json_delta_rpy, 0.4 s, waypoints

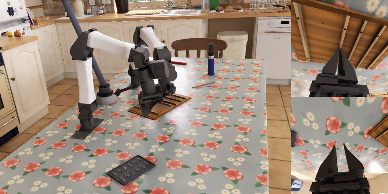R 342 -288 855, 16 6 -99, -35 94 0, 24. L 308 1 788, 0 0 -100, 38 92 0, 5. Camera 767 -1321 1389, -34 86 -38, 94 34 -7

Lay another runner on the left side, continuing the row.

{"right": {"position": {"x": -0.1, "y": 0.0, "z": -0.2}, "rotation": {"roll": 0.0, "pitch": 0.0, "yaw": -0.1}}, "left": {"position": {"x": -1.2, "y": -3.2, "z": -4.5}, "grip": 0.02}}
